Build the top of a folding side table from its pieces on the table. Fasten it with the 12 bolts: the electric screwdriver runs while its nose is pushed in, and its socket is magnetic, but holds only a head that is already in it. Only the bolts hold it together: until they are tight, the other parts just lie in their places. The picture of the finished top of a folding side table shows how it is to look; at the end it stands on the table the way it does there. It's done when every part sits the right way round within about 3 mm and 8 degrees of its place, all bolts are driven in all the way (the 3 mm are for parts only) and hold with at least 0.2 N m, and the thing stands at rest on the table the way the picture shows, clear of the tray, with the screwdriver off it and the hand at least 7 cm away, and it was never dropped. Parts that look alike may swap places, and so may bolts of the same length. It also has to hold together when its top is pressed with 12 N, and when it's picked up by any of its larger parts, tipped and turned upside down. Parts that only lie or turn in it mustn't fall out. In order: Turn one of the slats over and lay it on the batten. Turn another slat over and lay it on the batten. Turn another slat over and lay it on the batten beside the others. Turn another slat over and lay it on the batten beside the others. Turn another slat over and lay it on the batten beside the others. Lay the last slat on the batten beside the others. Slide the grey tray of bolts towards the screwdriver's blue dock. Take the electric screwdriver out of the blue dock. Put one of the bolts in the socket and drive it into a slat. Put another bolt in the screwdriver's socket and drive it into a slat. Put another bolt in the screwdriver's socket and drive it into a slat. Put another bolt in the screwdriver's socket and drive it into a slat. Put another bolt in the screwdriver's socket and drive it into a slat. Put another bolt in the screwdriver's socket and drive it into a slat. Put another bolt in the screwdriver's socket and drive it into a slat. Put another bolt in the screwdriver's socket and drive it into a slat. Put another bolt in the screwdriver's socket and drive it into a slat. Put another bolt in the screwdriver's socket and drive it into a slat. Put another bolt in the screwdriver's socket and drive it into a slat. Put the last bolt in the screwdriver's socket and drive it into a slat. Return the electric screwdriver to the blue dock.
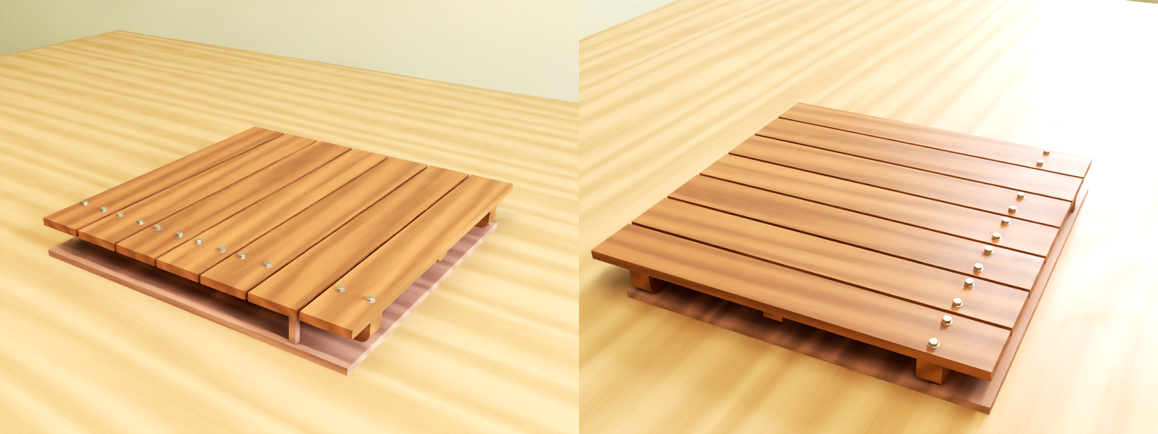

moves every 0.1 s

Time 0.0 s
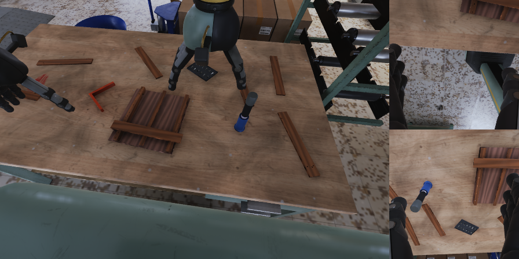C559 R507572325500600499401501514126t500425645i523574647m500574647r477574647e570481280 L402590325500600500599500486126t500576645i523426647m500426647r477426647e372503258

R501499499 L501499499
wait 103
R501499498 L501498498
R501494498e499495501 L501493498
R501485498e499486501 L501485499e500486501
R501479499e499480501 L501479499e500479502
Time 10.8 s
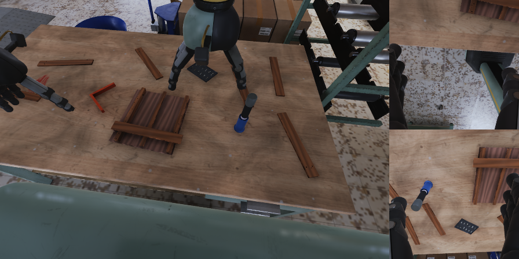C559 R507571325501600499401501514126t500425645i523574647m500574647r477574647e570480279 L402590324500600500599500486126t500576645i523426647m500426647r477426647e373502257

R501479499e499479502 L501479498e500479502
R501484499e499484502 L501483498
R501492499 L501491499
hold
